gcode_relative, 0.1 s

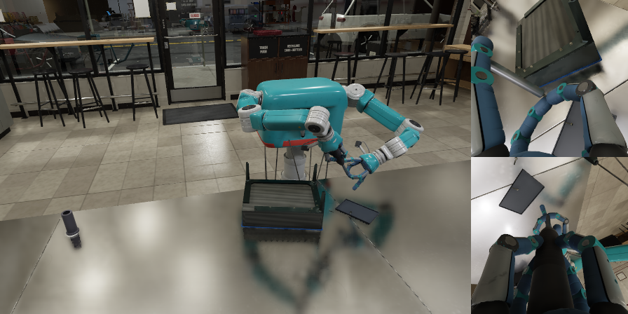R 524 -27 279, -28 55 -78, -45 64 62, 25, tips 0 -19 122, 18 0 122, 0 19 122, -19 0 122. L 486 51 157, -2 -86 -51, -100 -2 7, 0, tips 0 5 111, 83 0 118, 0 -5 111, -83 0 118. Base. Camera 1484 -544 793, -89 12 -45, 15 99 -3

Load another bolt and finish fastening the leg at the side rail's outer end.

T1 G91 G1 X0.0 Y0.0 Z0.0 A0.0 B0.0 C0.0 S10.2
T2 G91 G1 X0.1 Y0.5 Z-0.5 A0.3 B-0.4 C1.1 S0.0
